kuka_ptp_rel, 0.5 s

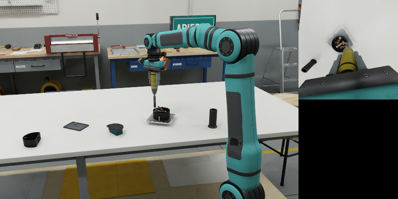R joints -24 3 95 0 82 74, 639 251 215, 0 -1 -100, 77 64 0, 36. Camera -814 509 607, 94 -15 -32, -16 -99 -2

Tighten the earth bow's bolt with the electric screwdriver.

PTP_REL {A1 -0.24, A2 0.11, A3 -0.84, A4 0.00, A5 0.74, A6 0.24}
GRIP(26.4)
